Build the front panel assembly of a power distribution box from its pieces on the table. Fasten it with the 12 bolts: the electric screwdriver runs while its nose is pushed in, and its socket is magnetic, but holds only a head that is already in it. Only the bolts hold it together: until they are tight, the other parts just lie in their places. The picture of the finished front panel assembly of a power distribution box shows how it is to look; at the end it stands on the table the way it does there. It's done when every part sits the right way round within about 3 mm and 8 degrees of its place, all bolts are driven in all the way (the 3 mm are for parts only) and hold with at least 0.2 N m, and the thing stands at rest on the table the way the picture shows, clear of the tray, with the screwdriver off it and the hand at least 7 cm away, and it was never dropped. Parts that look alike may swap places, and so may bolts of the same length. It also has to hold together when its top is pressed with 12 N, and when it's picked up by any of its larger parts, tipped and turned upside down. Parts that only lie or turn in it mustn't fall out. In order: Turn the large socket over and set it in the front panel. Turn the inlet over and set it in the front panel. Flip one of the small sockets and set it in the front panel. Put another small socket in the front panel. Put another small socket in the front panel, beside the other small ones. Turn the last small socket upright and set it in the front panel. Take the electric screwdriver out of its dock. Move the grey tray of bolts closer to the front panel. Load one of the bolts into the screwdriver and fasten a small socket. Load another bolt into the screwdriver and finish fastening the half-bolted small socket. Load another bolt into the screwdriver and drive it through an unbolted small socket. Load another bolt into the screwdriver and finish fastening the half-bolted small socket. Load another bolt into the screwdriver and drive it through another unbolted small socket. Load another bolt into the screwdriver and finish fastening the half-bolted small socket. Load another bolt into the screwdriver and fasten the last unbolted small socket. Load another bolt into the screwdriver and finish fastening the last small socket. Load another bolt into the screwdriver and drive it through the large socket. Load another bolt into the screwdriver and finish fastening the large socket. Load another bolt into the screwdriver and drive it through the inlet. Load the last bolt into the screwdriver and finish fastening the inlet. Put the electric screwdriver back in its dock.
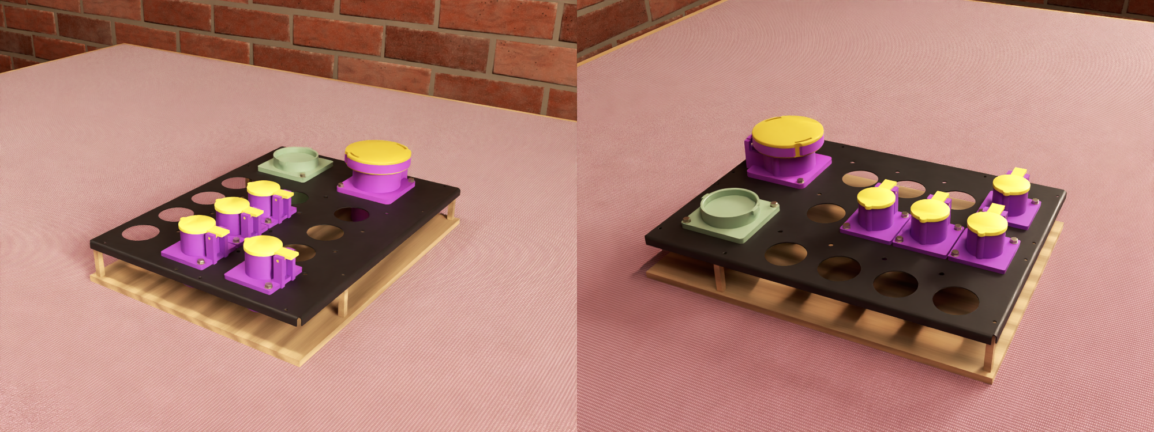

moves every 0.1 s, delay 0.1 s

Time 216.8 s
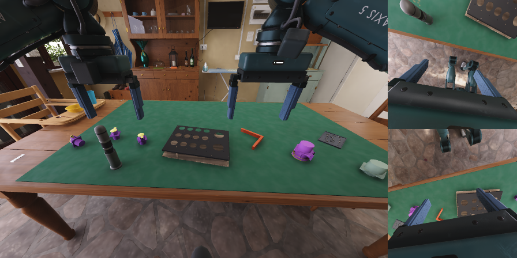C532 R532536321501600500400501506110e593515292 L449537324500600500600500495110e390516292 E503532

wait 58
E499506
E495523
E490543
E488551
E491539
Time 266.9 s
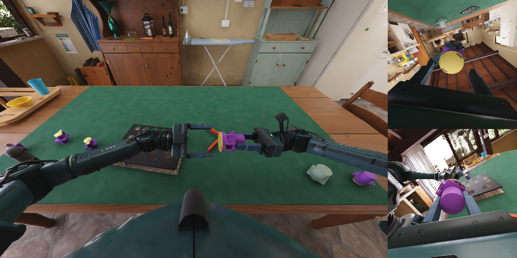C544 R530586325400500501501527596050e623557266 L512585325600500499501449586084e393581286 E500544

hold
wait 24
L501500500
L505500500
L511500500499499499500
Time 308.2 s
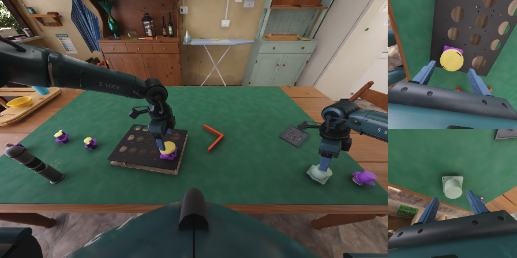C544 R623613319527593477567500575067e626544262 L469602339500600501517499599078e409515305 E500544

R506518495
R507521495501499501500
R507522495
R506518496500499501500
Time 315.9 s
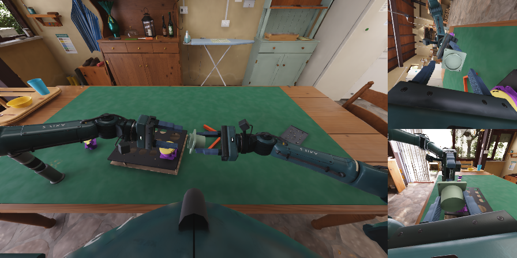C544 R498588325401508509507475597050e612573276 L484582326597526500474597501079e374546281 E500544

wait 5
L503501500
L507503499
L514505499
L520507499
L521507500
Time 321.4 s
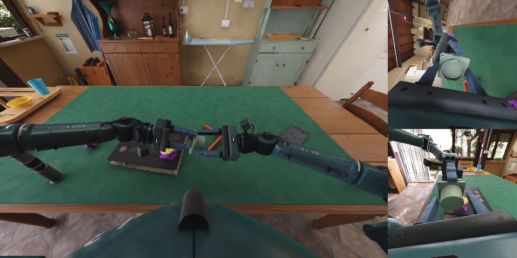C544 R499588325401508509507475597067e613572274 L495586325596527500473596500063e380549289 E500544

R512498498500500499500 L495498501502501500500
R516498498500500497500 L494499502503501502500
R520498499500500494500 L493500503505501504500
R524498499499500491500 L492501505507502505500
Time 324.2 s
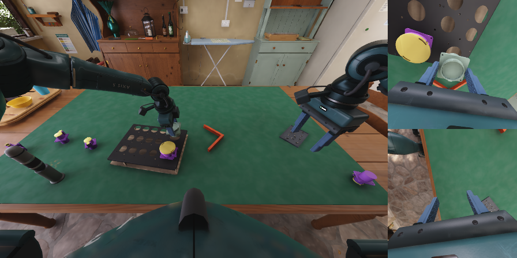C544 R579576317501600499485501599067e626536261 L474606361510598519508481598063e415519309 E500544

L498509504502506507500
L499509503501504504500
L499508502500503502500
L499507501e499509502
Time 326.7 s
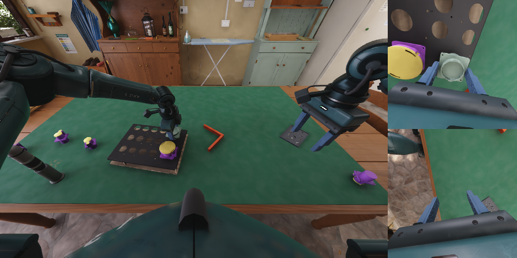C544 R579575317500600499485501599067e626536262 L473614362503598519517480597063e418525311 E500544

L499502499498500500500
L499502499495499501500
L500502500493499501500
L500503500492500502500
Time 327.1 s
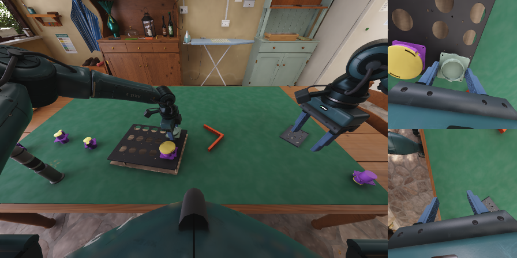C544 R579575317500600499485501599067e626536261 L473614363503599515517485597063e419526312 E500544

L500503500493500502500
L499503500493500501500
L499502500493500501500
L499502500494500501500
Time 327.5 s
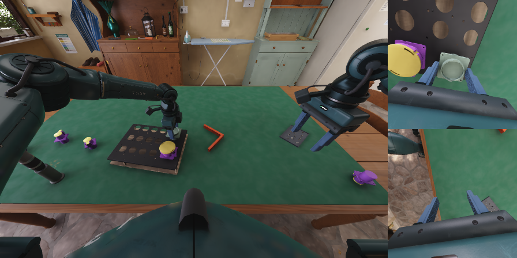C544 R579575317500600499485501599067e626536261 L473615363502600505517495598063e422530313 E500544

L499502500495500502500
L499503499496500501500
L499504499497500501500
L499504499
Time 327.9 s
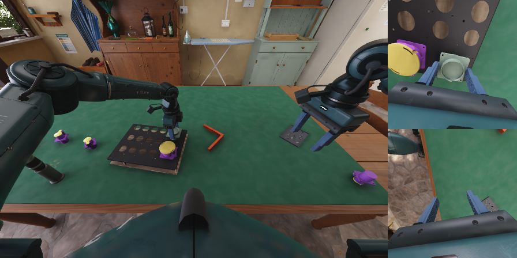C544 R579575317500600499485501599067e626536261 L473616364501600500517500599063e424532314 E500544

L499504499
L499506499
L499507500500500500500
L499507500
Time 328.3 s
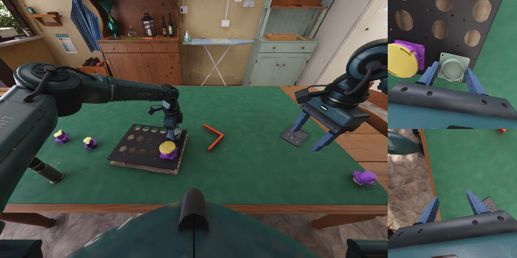C544 R579575317500600499485501599067e626536261 L473618364500600500517500599063e425534314 E500544

L499507500
L499507500
L499507500
L499507500
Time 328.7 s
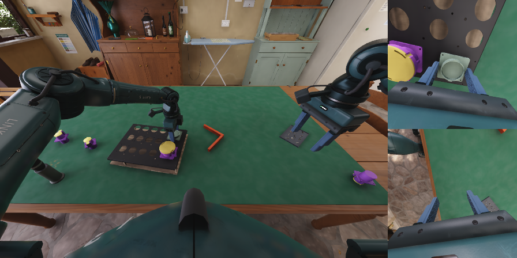C544 R579575317500600499485501599067e626536262 L473621364501600500517500599063e425535314 E500544

L499508500
L499508500
L499509500
L500501501
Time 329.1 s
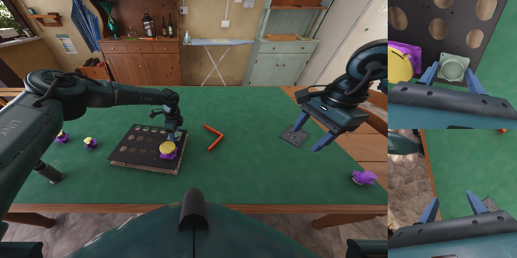C544 R579575317500600499485501599067e626536262 L473622364500600500517500599063e426536315 E500544

hold
hold
hold
hold
hold
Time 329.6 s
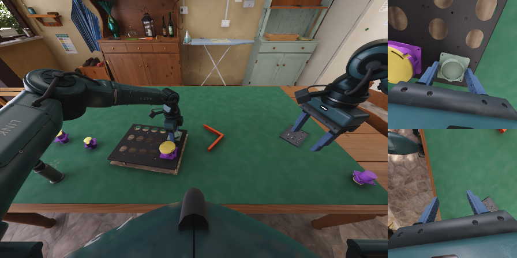C544 R579575317500600499485501599067e626536262 L473622364500600500517500599063e426536315 E500544

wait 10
L500501501500500500514
L500501501500500500510
hold
hold
hold
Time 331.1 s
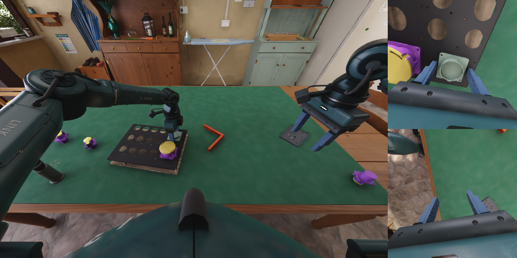C544 R579575317500600499485501599067e626536262 L473622364500600500517500599073e426536314 E500544

L500498499
L500494499
L500486500
L500480500
L500474500
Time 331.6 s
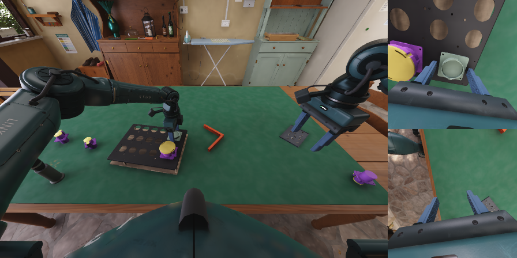C544 R579575317500600499485501599067e626536262 L473618364500600500517500599073e425533314 E500544

L500472500
L500476500
L500485500
L500493500
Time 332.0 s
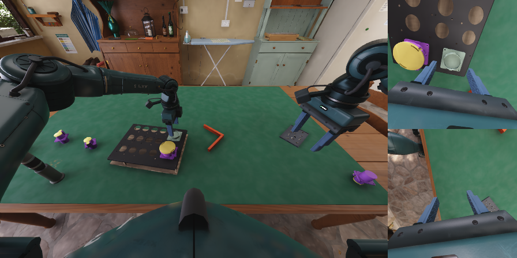C544 R579575317500600499485501599067e626536262 L473608364500600500517500599073e423528313 E500544

hold
hold
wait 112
R502500500500501500483
R506502500499503500500
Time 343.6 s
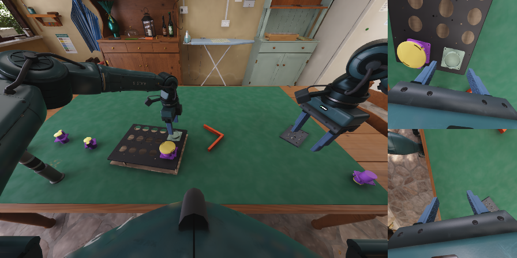C544 R579575317500600499485501599067e626536262 L473607364500600500517500599073e423528313 E500544

R512504500499505499500
R519508500498509498500
R527511499497513498500
R537514499496516497500
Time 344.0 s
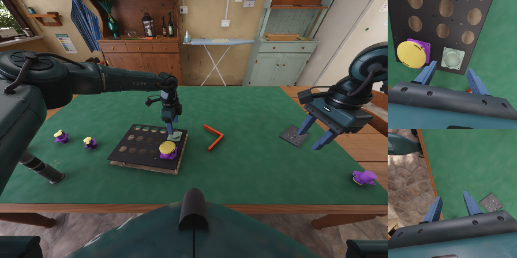C544 R585578317502600497495503600050e628538258 L473607364500600500517500599073e423528313 E500544

R544515500496519496500
R549517501496523496500
R552519501496524495500
R554519501496525494500
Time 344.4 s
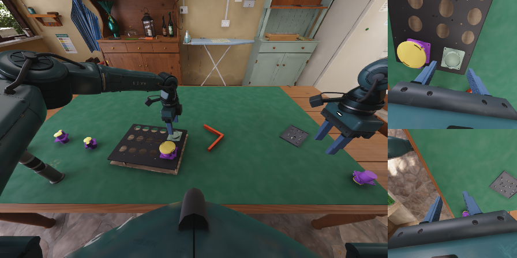C544 R604584317505599489525509596050e629540253 L473607364500600500517500599073e423528313 E500544

R556519500496525493500
R556519498496524493500
R556519498496524493500
R554519499497524492500
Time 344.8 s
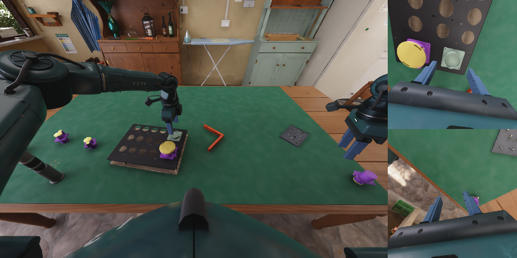C544 R627592316508598481558511581050e629541252 L473607364500600500517500599073e423528313 E500544

R553519501497523491500
R551519502497522491500e496500517
R546519502498520491500
R539519500499517492500
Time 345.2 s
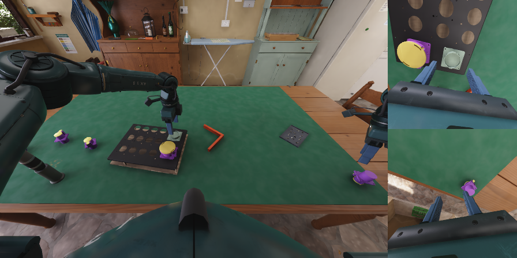C544 R649601315511595472582507556050e627542258 L473608364500600500517500599073e423528313 E500544

R531518498499513494500
R523515498499509496500
R515512499500505497500
R508509500500503498500
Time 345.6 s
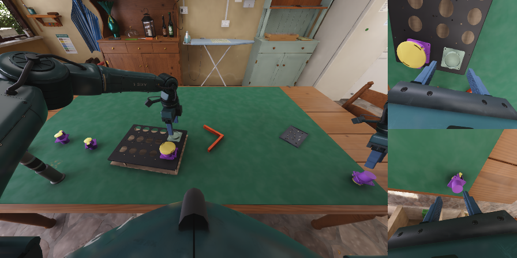C544 R662608314513594468591501540050e626545264 L473608364500600500517500599073e423528313 E500544

R503505500
hold
R500501500
hold
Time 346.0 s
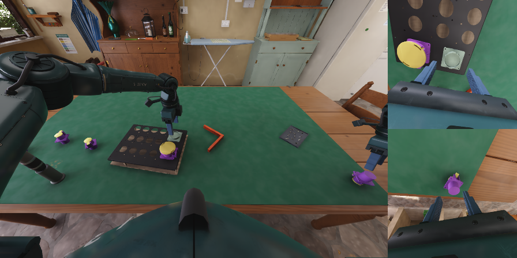C544 R663610314514594468592500539050e625545264 L473608364500600500517500599073e423528313 E500544

R500500500
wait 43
R500502500
R501505499
R502511497
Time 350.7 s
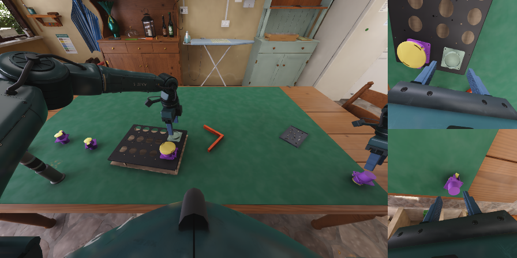C544 R663611314514594468592500539050e625546264 L473608364500600500517500599073e423528313 E500544

R503516496500499500500
R504520495
R505522494
R505521493
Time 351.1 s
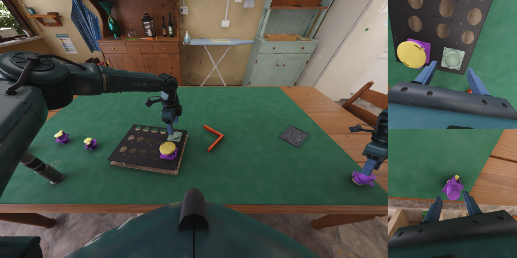C544 R665619312514594468592500540050e625548264 L473608364500600500517500599073e423528313 E500544

R504517494
R502512497
R501507498
R500503499
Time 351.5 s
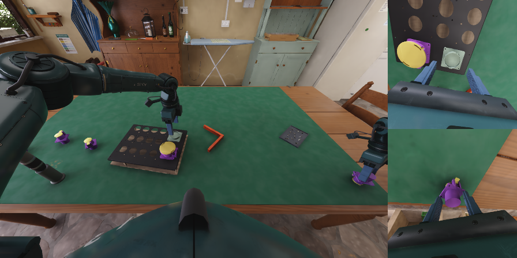C544 R666625310514594468592500540050e625550265 L473608364500600500517500599073e423528313 E500544

hold
hold
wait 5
R501500500500499500460
R500500500500499500460
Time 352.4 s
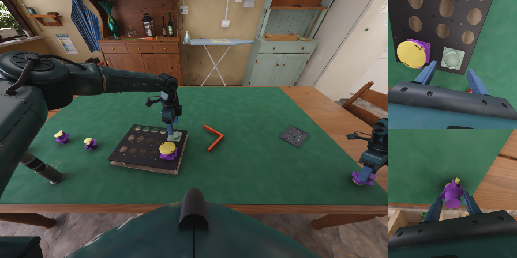C544 R666625310514594468592500540047e625550264 L473608364500600500517500599073e423528313 E500544

R500500500500500500460
R500500500500500500462
hold
hold
hold
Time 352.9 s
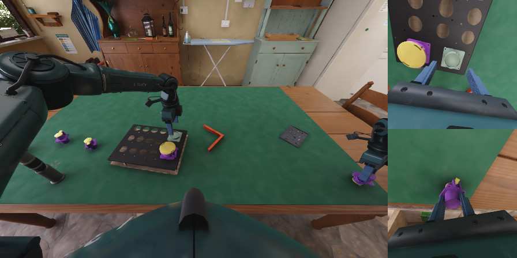C544 R666625310514594468591500541033e625550264 L473608364500600500517500599073e423528313 E500544

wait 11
L500500500500500500476
R500499500 L501500499500500499500
R500497500 L501499498500499497500
R498494500500500501500 L500498496500497495500
R495492500500499502500 L500497494499496492500
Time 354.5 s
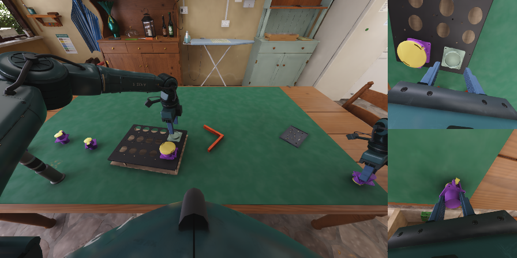C544 R666624310514594468591500541033e625550264 L473608363502600500517500599054e422528313 E500544

R490490500500498503500 L501497491499496490500
R485490501501497505500 L501496489499495488500
R478490502501496507500 L501495487498494485500
R472489502501495508500 L502493485497493482500
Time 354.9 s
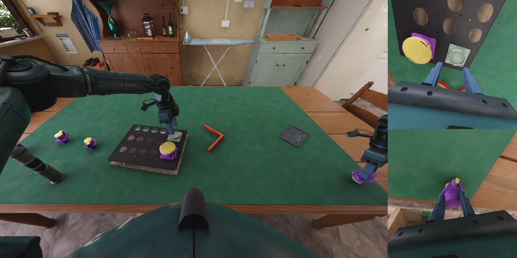C544 R661620310510595469590505544033e626547261 L474606359518598499509499600049e410529309 E500544

R466488502501494510500 L502493482496492479500
R461488502502493512500 L502491480495491477500
R456488503502492514500 L502489478494490475500
R452489505503491515500 L502488478494490475500
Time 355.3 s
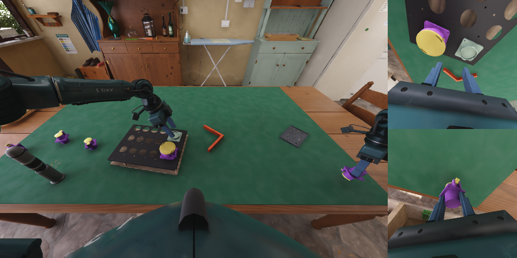C544 R646615311498596472583517552033e628545256 L474602352548588498497504600049e394535301 E500544

R447490505504491516500 L502488478493491474500
R443491505504490516500 L502487478492492474500
R442491505505490517500 L501486477491493474500
R443490505506490517500 L500486477491494474500
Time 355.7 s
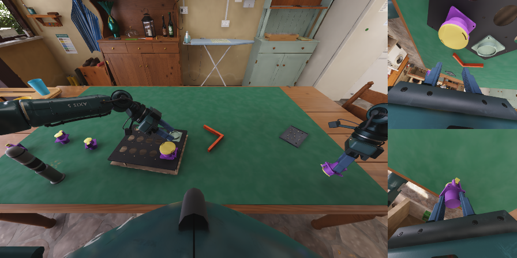C544 R623611314481595476570530565033e629545253 L475597342577564498488518598049e381545290 E500544

R444489505507490517500 L500486478491494474500e481523473
R444489505507490517500 L500487479490495475500
R444490505508491516500e500498501 L502487481491496478500
R443490505509491516500 L505489483492497480500
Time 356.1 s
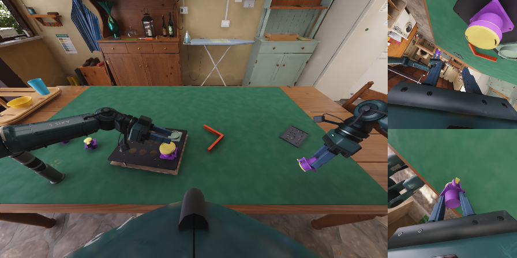C544 R600607316462590481551538577033e629544253 L475591333595532498490535593049e374554279 E500544

R443490506510491516500 L507490486493498483500
R445491505510491516500 L506493489494498485500
R445490504511491515500 L506493491495499488500
R444490503511492515500 L507495491496500491500
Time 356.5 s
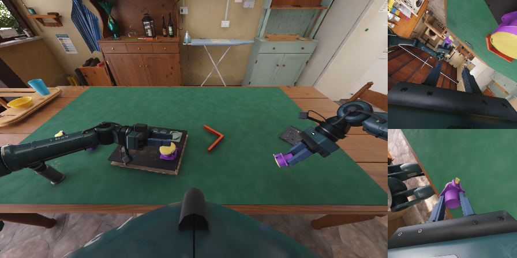C544 R576603318445582487532535588033e628546254 L477588328600509500496546589049e373561275 E500544

R443490504512493515500e498502510 L508496494497500493500
R444490506512493515500 L507499496498500495500
R444489506513494514500 L506499498
R443489505514494514500 L505499499
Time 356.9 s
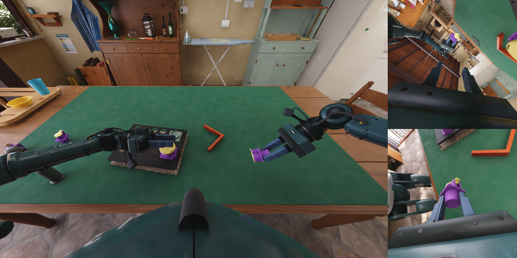C544 R553598320430571494515524596033e627547259 L480585326600500499501549587049e374563275 E500544

R444489505514494514500 L504500500
R445489505514495513500
R447489505515496513500e490509521
R449489505515496512500
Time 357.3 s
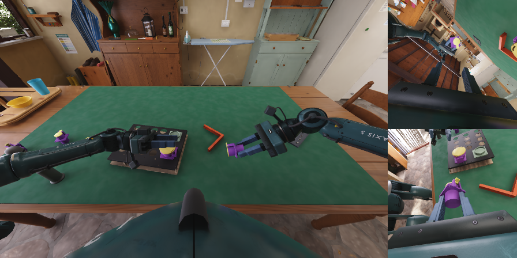C544 R529593322418557500505506600033e623551268 L481585325600500499501549587049e375564276 E500544

R453490505514497511500
R458491504512498510500
R464493503511498509500
R469494503510498508500
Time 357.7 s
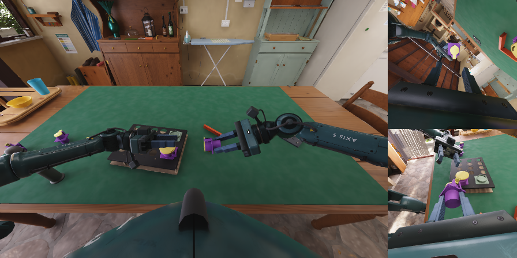C544 R510589324410543506500487599033e618556276 L481585325600500499501549587049e375564276 E500544

R474495502508499506500
R479495502506500505500
R484496502504500504500
R490498502503500502500
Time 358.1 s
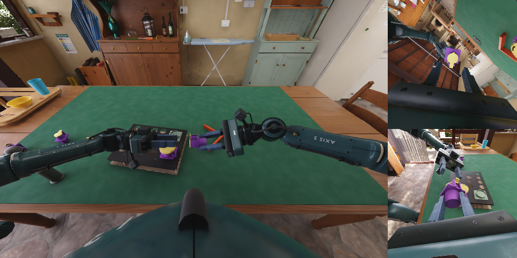C544 R499587325407534509500476597033e614560281 L481585326600500499501549587049e375564276 E500544

R495499501
hold
hold
hold
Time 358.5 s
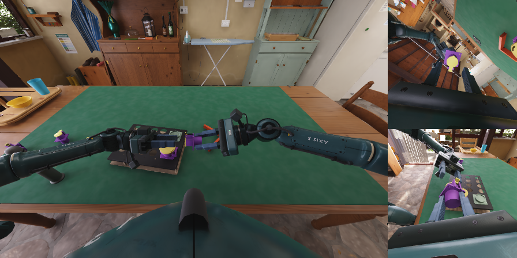C544 R497587325406534509500475597033e613561281 L481585325600500499501549587049e374564276 E500544

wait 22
L502500500
L506500500499500500500
L513501499
L520502499
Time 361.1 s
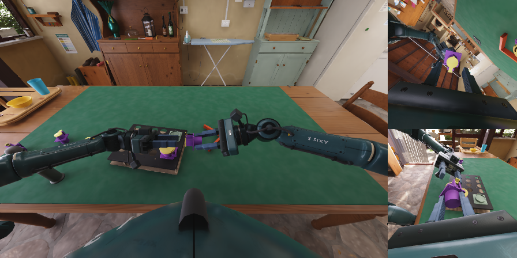C544 R497587325406534509500475597033e613560281 L484585325600500499501550587049e376565277 E500544

L522502499500500501500
L520501500e509501513
L514500501
L508500500
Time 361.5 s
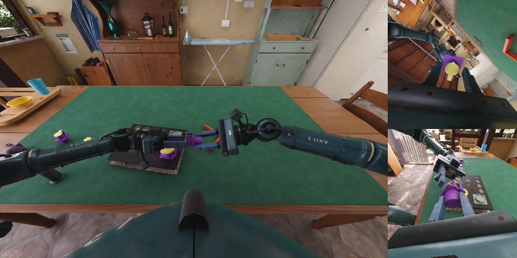C544 R497586325406534509500475597033e613560281 L492585325600501499500550587049e379566282 E500544

L503500500
L501500500
L500500500500500500460
L500500500500500500460
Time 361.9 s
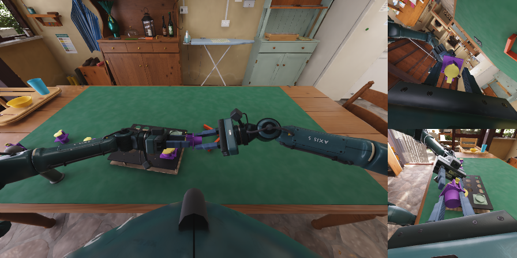C544 R497586325406534509500475597033e613560281 L493585325600501499500550587048e380566282 E500544

L500500500500500500460
L500500500500500500461
R500500500
hold
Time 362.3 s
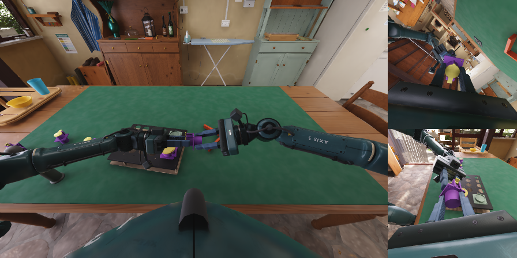C544 R498586326406534509501475597033e613560281 L493585325600501499500550587031e380566282 E500544

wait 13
R500500500500499501500
hold
hold
hold
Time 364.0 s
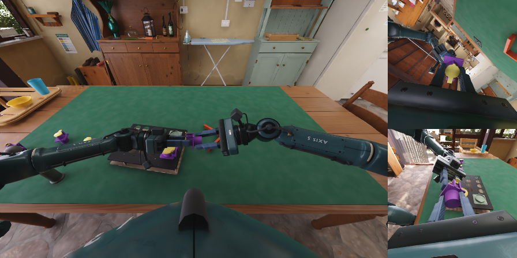C544 R498587326406533509500475597033e613561281 L493585325600501500500550587031e380566282 E500544

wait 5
R500500499500500500517
hold
hold
hold
